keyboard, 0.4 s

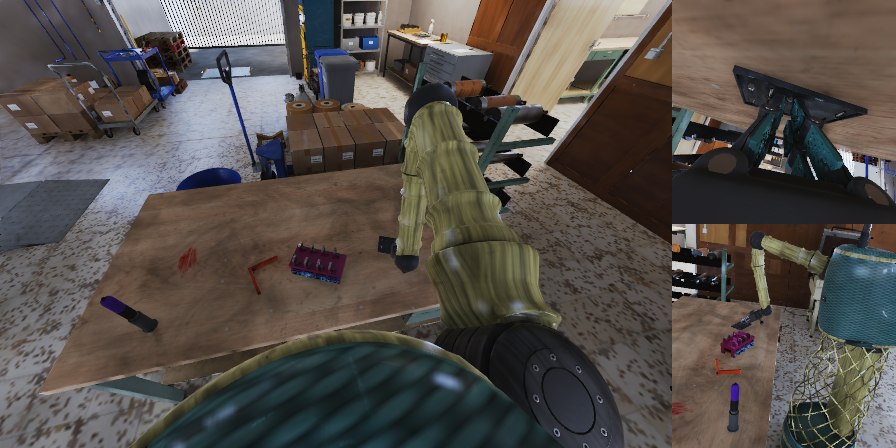R 283 823 629, 13 65 75, -99 0 17, 12. Base. Head -27 47. Camera 1617, 0 73 68, 100 0 0

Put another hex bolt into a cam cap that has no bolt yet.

> x5
